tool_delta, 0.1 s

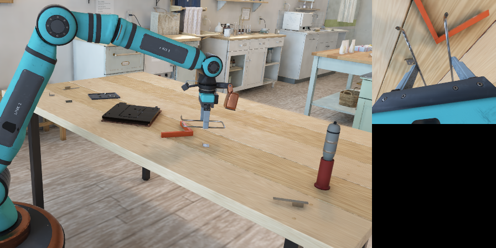R 104 469 1415, 0 100 0, -7 0 100, 84. Base. Camera 1297, 2 32 95, 100 -7 0

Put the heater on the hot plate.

R551540497500500535490
